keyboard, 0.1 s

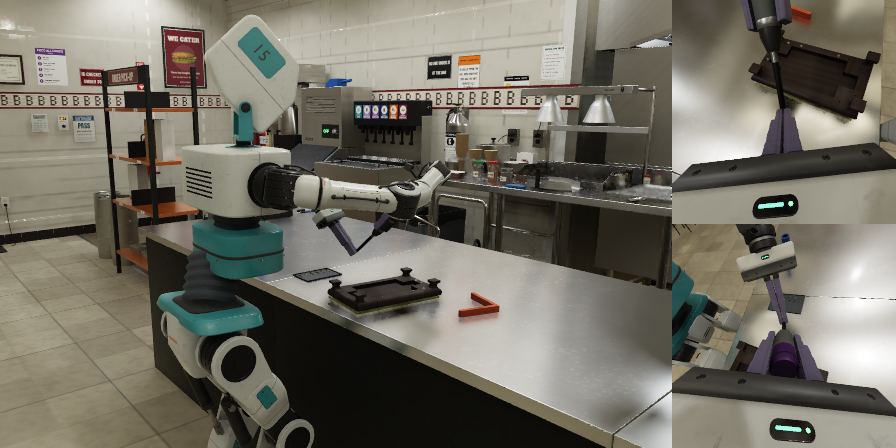R 150 380 1805, -62 71 34, 68 27 68, 33. L 56 475 1856, 56 77 -30, -47 0 -88, 2. Base. Camera 588, 0 20 98, 100 0 0

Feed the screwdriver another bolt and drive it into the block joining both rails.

R> x33 L> z14
